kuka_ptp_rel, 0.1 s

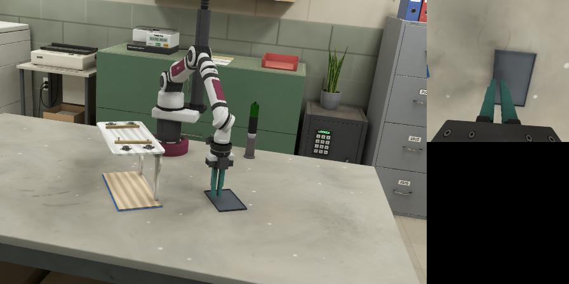R joints -34 56 75 -15 57 -11, 411 279 32, 0 -1 -100, -51 86 -1, 10. Camera 1778 473 669, -94 -15 -32, -19 98 9

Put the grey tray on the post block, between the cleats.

PTP_REL {A1 -1.00, A2 0.17, A3 -0.37, A4 -0.07, A5 0.25, A6 0.92}
GRIP(9.8)
